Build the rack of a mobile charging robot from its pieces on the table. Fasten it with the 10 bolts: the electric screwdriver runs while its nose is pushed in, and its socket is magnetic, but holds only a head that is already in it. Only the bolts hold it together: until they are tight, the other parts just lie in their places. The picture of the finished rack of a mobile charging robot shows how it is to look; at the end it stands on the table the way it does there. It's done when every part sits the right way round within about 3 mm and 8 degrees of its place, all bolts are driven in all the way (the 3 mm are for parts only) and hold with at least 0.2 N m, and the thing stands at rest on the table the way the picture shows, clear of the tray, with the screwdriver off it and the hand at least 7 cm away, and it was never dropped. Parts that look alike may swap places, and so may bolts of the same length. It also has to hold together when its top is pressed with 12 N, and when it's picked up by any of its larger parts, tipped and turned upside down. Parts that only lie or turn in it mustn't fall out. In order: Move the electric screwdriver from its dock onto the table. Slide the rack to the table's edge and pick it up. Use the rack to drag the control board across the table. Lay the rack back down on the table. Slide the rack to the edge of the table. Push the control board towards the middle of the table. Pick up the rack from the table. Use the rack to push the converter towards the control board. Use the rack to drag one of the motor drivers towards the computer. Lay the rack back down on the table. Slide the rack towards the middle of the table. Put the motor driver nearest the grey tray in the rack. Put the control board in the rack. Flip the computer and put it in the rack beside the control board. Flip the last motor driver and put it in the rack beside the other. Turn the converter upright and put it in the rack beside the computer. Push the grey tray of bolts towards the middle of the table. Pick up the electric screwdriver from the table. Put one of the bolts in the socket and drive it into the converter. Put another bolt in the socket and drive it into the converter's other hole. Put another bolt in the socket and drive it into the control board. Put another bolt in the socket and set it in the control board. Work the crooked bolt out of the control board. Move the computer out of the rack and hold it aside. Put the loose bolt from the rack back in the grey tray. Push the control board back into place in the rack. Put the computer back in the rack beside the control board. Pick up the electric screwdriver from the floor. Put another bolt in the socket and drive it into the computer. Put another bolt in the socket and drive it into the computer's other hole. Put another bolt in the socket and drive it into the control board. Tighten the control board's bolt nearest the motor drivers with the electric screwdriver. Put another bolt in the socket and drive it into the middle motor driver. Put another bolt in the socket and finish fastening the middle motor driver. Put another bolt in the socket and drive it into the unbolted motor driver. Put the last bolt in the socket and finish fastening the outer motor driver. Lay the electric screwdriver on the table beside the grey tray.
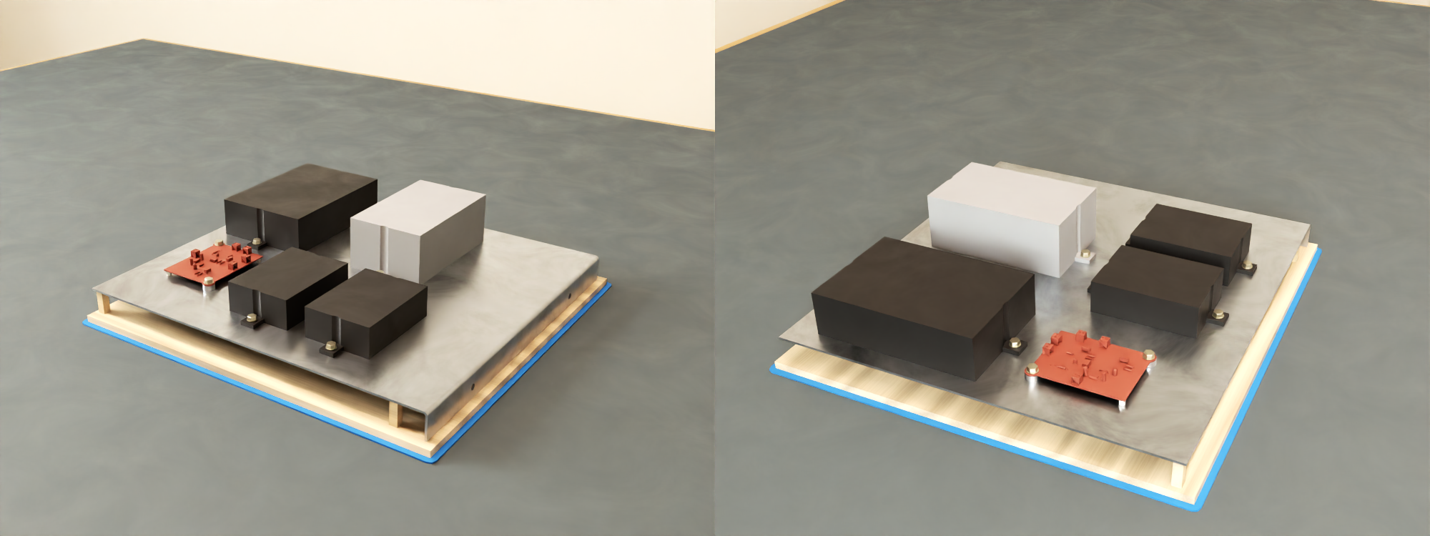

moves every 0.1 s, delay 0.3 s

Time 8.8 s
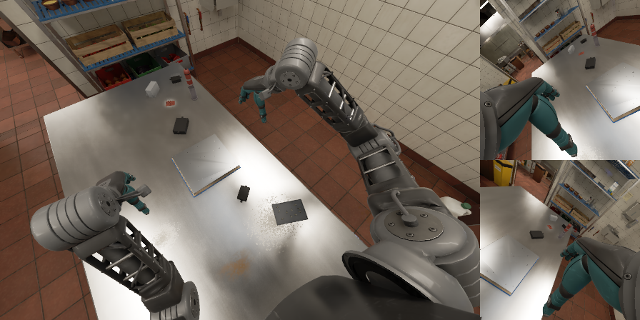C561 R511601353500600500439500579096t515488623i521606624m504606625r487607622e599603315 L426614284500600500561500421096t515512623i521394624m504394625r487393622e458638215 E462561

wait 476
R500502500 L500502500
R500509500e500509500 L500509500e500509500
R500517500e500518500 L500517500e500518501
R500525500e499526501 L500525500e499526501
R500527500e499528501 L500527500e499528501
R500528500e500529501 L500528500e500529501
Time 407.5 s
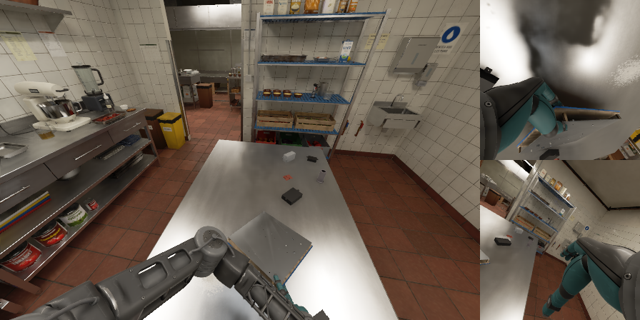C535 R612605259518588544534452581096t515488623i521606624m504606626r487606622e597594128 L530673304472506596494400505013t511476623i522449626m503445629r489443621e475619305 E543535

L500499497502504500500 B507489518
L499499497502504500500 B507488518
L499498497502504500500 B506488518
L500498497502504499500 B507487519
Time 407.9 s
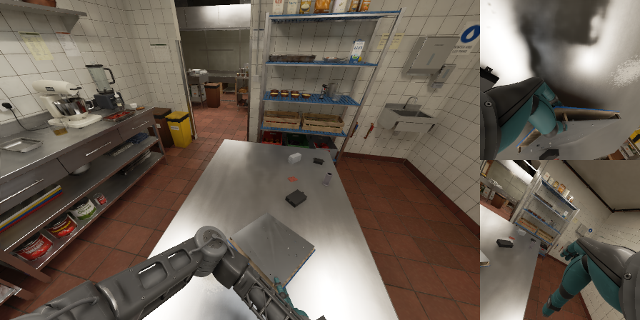C535 R614604260518588544534452581096t515488623i521606624m504606626r487606622e599592130 L533672303476506597494400505013t511476623i522449626m503445629r488443621e477617306 E543535

L500498497502504499500i495530483 B507487519
L500499497502504500500 B507486520
L500498497502504500500 B507486520
L499499497502504499500 B507486520
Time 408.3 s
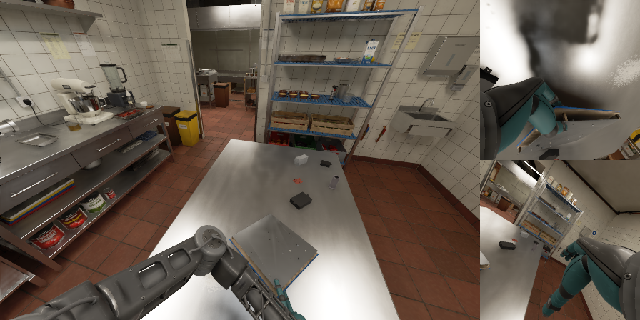C535 R613606257518588544534452581096t515488623i521606624m504606626r487606622e597594127 L531674299482506598495400505013t511476623i522449626m503445629r488443621e475620305 E543535

L499499498502504499500 B507485520
L499499498502505500500 B507485521
L500498498502505500500t508457481 B507485522
L500498499502504499500 B506484522
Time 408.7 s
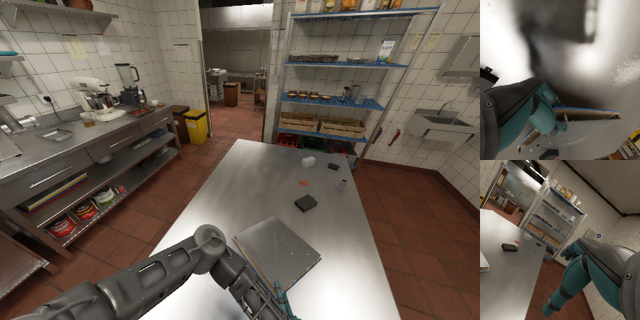C535 R612603259518588544534452581096t515488623i521606624m504606626r487606622e597591129 L531671300487506599495400506013t511476624i522449626m503445629r488443621e474616307 E543535

L499499500502504499500 B506484522
L499499499502505500500 B506483522
L499498500502505500500 B506483522
L499498500502505499500 B506483522
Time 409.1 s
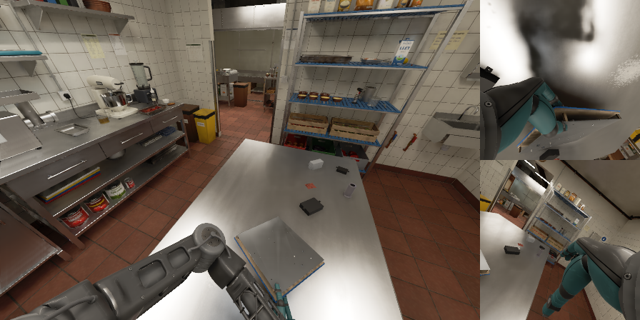C535 R612604260518588544534452581096t515488623i521606624m504606626r487607622e596592130 L530672299493506600495400506013t511476624i522449626m503445629r488443621e473616308 E543535

L500499500502505499500 B506483522
L500498500502505499500 B505483523
L500498501502504499500 B505482523
L500498501502505499500 B505482523
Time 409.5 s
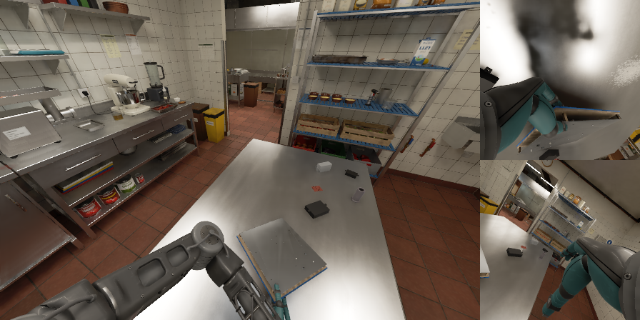C536 R613606260518588544534452581096t515488623i521606624m504606626r487606622e598594130 L530674299499506600496400506013t511476624i522449626m503445629r488443621e473617310 E543535

L500499501502505499500 B504482523
L500499502502505499500 B504482523
L499499502502505499500 B504482523
L501498502502505499500 B504481523
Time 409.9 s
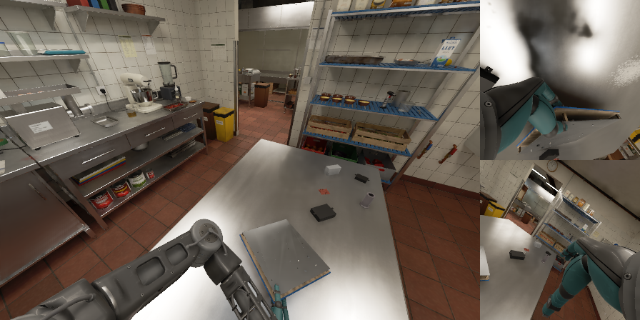C535 R613607257518588544534452581096t515488623i521606624m504606626r487606622e597595127 L531674296506506600496400506013t511476624i522449626m503445629r488443621e472617309 E543535

L502498502502505499500 B503481523
L501498502502505499500 B503481523
L501498503502505499500 B503482523
L501499503502505499500 B502482523
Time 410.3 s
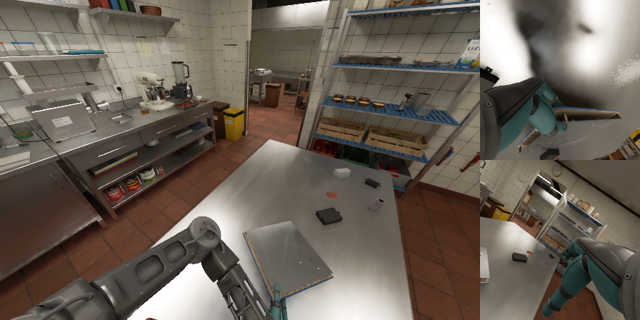C535 R616608258518588544534452581096t515488623i521606624m504606626r487607622e601596128 L533676297513506599496400507013t511476624i522449626m503445629r488443621e473617311 E543535

L502499503502505499500 B502482523
L502499503501505499500 B502481523
L503498504501505499500 B501481523
L503498504502505499500 B501482523
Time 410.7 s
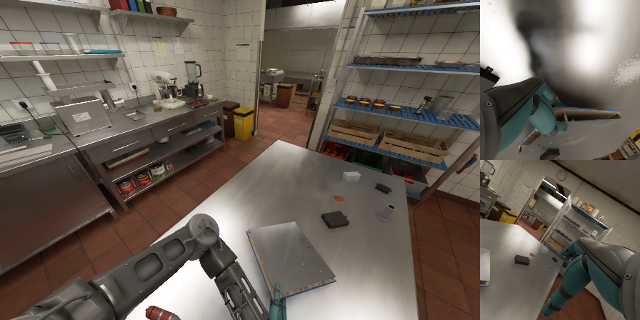C535 R612603259518588544534452581096t515488623i521606624m504606626r487607622e598591128 L530671297519506598497400507013t511476624i522449626m503445629r488443621e468611312 E543535

L502499504502505499500 B501482523
L503498504502505499500 B500482522
L503498504502504498500 B500482522
L503499503501504498500 B500483521
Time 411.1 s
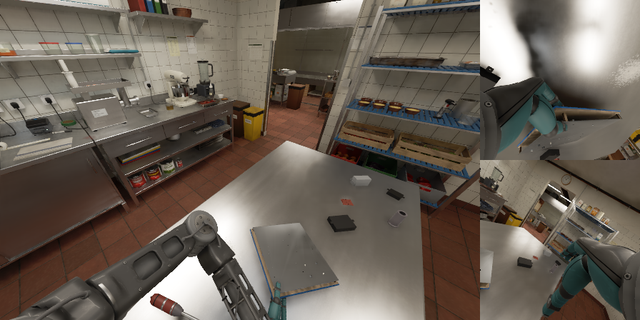C535 R613601256518588544534452581096t515488623i521606624m504606626r487606622e598589126 L532668296526506596498400507013t511476624i522449626m503445629r488443621e468607312 E543535

L503498504501505499500t509457481 B500483521
L503498504502505499500 B500483521
L504498504502505499500 B499484521
L505498504501504498500 B499484521
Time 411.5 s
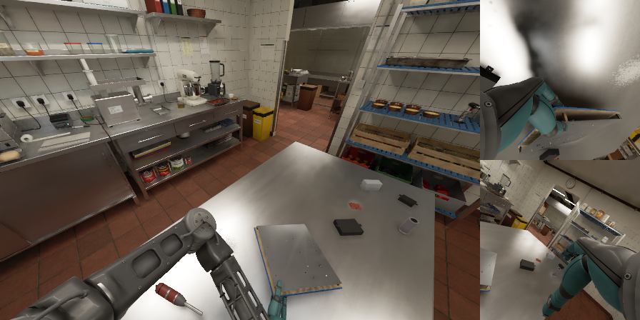C535 R611600261518588544534452581096t515488623i521606624m504606626r487607622e595589131 L532668303532506595497400507013t511476624i522449626m503445629r488443621e465605319 E543535

L504499504501504498500 B499484520
L505499504502504499500 B498484520
L506498504502505499500t508457481 B498485520
L505498504501505499500 B499486519
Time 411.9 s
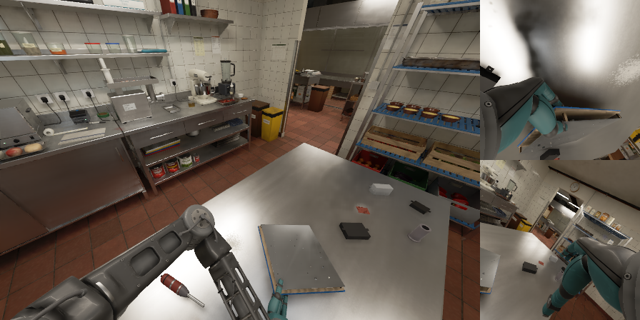C536 R610603259518588544534452581096t515488623i521606624m504606626r487606622e595592129 L532671302537506593498400508013t512476624i522449626m503445629r488443621e463607318 E543535

L505498504501504498500 B498486519
L506498504502504498500 B497486518
L506499503502504498500 B498486518
L505499503501504499500 B498487517
